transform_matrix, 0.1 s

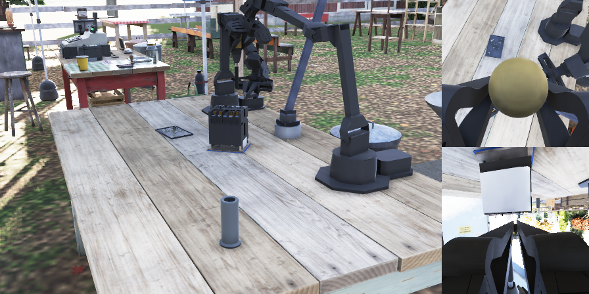R 154 -49 161, 70 66 -27, -69 73 -1, 4. L 201 -30 338, 14 -53 -84, -96 -27 1, 35. Camera 897 1484 525, -36 -88 -31, -92 39 -2
right matrix: -0.189 -0.686 0.702 0.154 -0.190 0.727 0.659 -0.049 -0.963 -0.009 -0.268 0.161; gripper: 0.004
left matrix: 0.230 -0.963 0.140 0.201 -0.806 -0.269 -0.527 -0.030 0.545 0.008 -0.838 0.338; gripper: 0.035

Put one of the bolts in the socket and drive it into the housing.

right matrix: -0.187 -0.688 0.701 0.157 -0.192 0.726 0.661 -0.046 -0.963 -0.011 -0.268 0.162; gripper: 0.000
left matrix: 0.180 -0.978 0.106 0.170 -0.819 -0.209 -0.535 -0.037 0.545 0.009 -0.838 0.340; gripper: 0.025
